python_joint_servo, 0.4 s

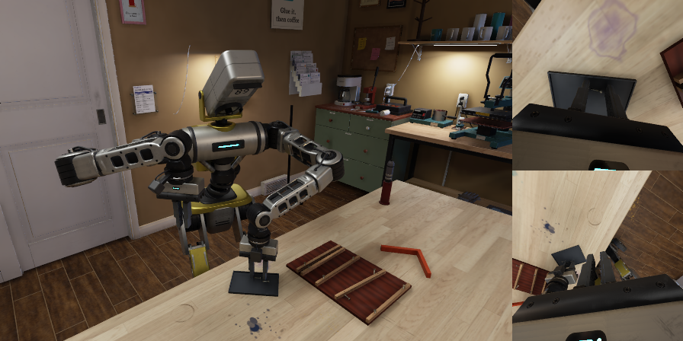R joints 96 55 -77 114 -79 105 96, 386 -223 256, 0 0 -100, -57 -82 0, 11. L joints 85 11 -110 95 -98 69 50, 383 -6 16, 0 -1 -100, 59 80 0, 29. Torso joints 368. Base. Camera 1121 -346 679, -85 38 -36, 41 91 0
right.servo_j([1.684, 0.964, -1.345, 1.995, -1.380, 1.833, 1.676])
right.gripper.move(0.011)
left.servo_j([1.480, 0.198, -1.924, 1.661, -1.703, 1.208, 0.866])
left.gripper.move(0.029)
torso.move(0.368)
base.move(0.000, 0.000, 0.000)

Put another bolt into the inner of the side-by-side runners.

left.servo_j([1.485, 0.200, -1.919, 1.664, -1.699, 1.212, 0.865])
left.gripper.move(0.024)
